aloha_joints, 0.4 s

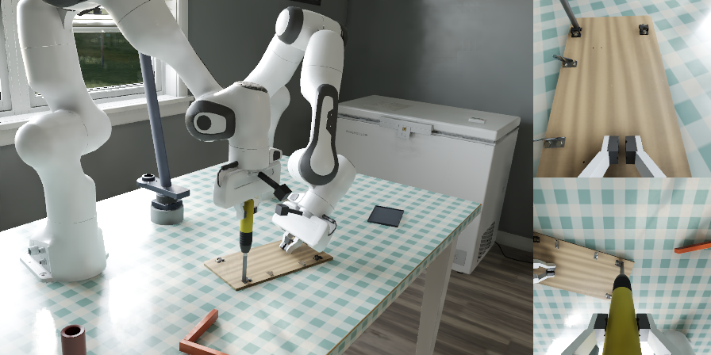R joints 20 -9 11 153 2 35 28, 421 -154 191, 2 0 -100, 0 -100 0, 29. L joints 5 31 28 137 75 28 27, 407 46 23, -23 -63 -74, -94 34 0, 7. Camera 1085 -1031 635, -55 78 -31, 81 59 5
[0.085, 0.545, 0.497, 2.384, 1.308, 0.496, 0.479, 0.09, 0.342, -0.156, 0.184, 2.667, 0.035, 0.619, 0.490, 0.37]

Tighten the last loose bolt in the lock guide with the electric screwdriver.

[0.087, 0.564, 0.496, 2.376, 1.315, 0.486, 0.465, 0.21, 0.344, -0.182, 0.183, 2.661, 0.041, 0.648, 0.487, 0.00]
